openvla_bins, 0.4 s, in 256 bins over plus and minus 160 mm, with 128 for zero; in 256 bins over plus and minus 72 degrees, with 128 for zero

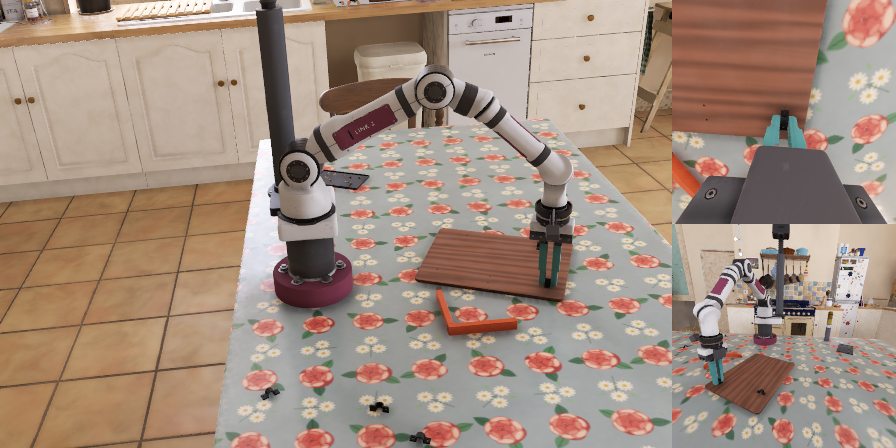R 435 114 1448, 7 88 46, 93 10 -35, 11. Camera 819, -7 -89 -46

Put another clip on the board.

125 127 127 128 129 128 0
